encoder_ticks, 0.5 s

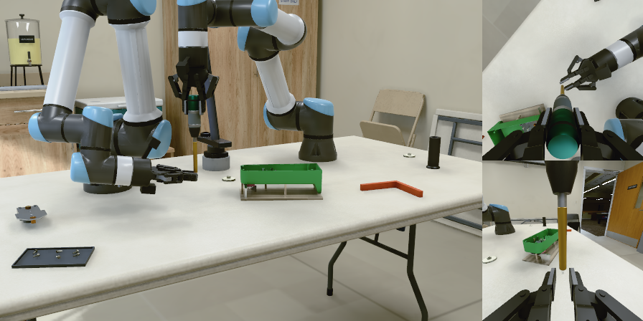R joints -47 12 141 78 34 13, 412 -309 101, 23 96 -15, 97 -23 0, 20. L joints 53 42 40 84 90 8, 417 -287 288, 2 -2 -100, -71 -71 0, 33. Camera 1699 -909 452, -84 50 -21, 51 86 0
1517,2179,3650,2930,2436,2192,20,2655,2530,2508,3002,3070,2143,33

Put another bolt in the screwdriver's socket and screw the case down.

1517,2180,3650,2930,2436,2192,10,2656,2534,2479,2977,3071,2143,23
